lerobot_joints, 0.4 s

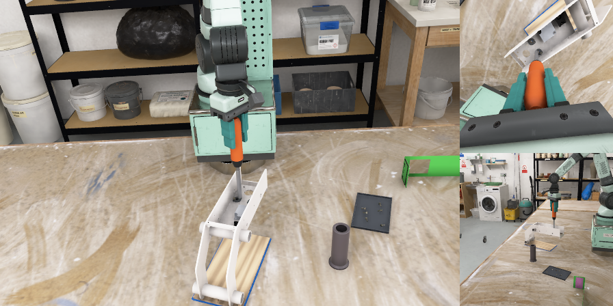R joints -19 15 -12 120 4 47 138, 379 26 1063, -1 -1 -100, 73 -68 0, 29. Camera 1247 88 1579, -84 -8 -54, -4 100 -8
{"j1.pos": -19.2, "j2.pos": 14.5, "j3.pos": -12.1, "j4.pos": 119.9, "j5.pos": 3.7, "j6.pos": 46.5, "j7.pos": 137.9, "grip.pos": 31}

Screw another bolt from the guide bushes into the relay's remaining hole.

{"j1.pos": -19.8, "j2.pos": 14.1, "j3.pos": -12.1, "j4.pos": 120.4, "j5.pos": 3.3, "j6.pos": 46.1, "j7.pos": 138.6, "grip.pos": 0}
